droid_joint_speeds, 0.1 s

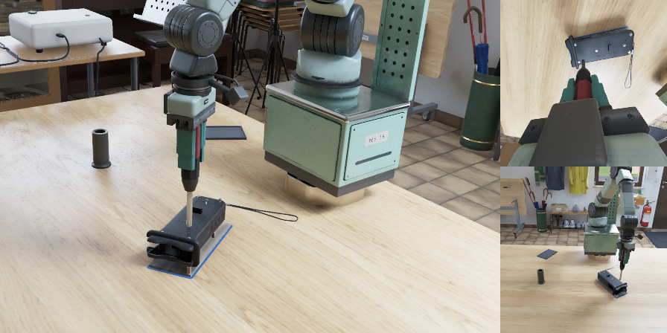R joints -26 34 -14 107 12 40 62, 451 89 974, -1 0 -100, -85 -53 1, 30. Camera 1019 914 1405, -59 -70 -40, -78 63 6

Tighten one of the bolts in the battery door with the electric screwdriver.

[0.17, -0.17, -0.02, 0.27, -0.02, -0.10, -0.21, 1.00]
